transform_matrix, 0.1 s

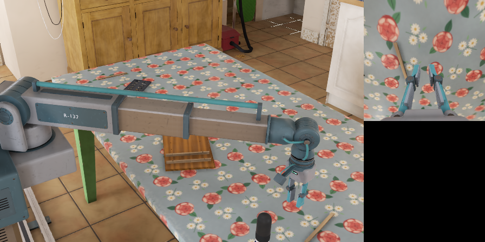R 663 -559 79, 0 1 -100, -18 98 1, 20. Base. Camera -121 -1232 914, 44 75 -50, 86 -52 -2
matrix: -0.983 -0.183 -0.002 0.663 -0.183 0.983 0.008 -0.559 0.001 0.008 -1.000 0.079; gripper: 0.020
base: 0.000 0.000 0.000

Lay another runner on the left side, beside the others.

matrix: -0.967 -0.256 -0.003 0.673 -0.256 0.967 0.003 -0.607 0.002 0.004 -1.000 0.080
